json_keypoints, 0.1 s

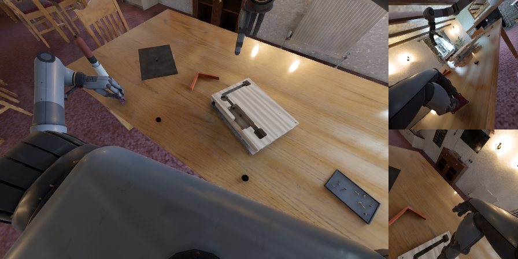R 605 43 277, 0 0 -100, 100 0 0, 96, tips 17 -13 122, 29 106 123, 6 107 125, -18 107 121. L 389 518 39, 20 -34 -92, -44 81 -39, 0, tips 17 -39 123, 24 -54 125, 6 -54 124, -13 -41 61. Base. Head 21 62. Camera 110 23 529, 44 17 -88, 36 -93 0
{"right": {"points": [605.6, 43.2, 397.0, 547.2, 42.8, 277.2, 663.2, 42.6, 276.8], "thumb": [16.9, -12.6, 122.0], "index": [29.1, 106.0, 123.5], "middle": [5.6, 106.9, 124.6], "ring": [-18.0, 106.8, 121.1]}, "left": {"points": [364.2, 558.0, 149.5, 384.3, 525.7, 35.2, 393.1, 509.5, 43.1], "thumb": [16.7, -39.2, 123.2], "index": [24.1, -54.0, 124.8], "middle": [5.6, -54.3, 124.5], "ring": [-13.3, -41.2, 61.3]}, "base": [0.0, 0.0, 0.000], "head": [0.366, 1.086]}

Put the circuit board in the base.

{"right": {"points": [605.5, 43.1, 397.0, 547.2, 42.7, 277.2, 663.2, 42.5, 276.9]}, "left": {"points": [355.6, 574.1, 139.9, 382.7, 528.7, 31.7, 390.9, 513.6, 41.9], "thumb": [17.5, -42.8, 122.1], "index": [24.1, -51.2, 123.8], "middle": [5.6, -53.5, 124.7], "ring": [-13.2, -41.3, 61.5]}}
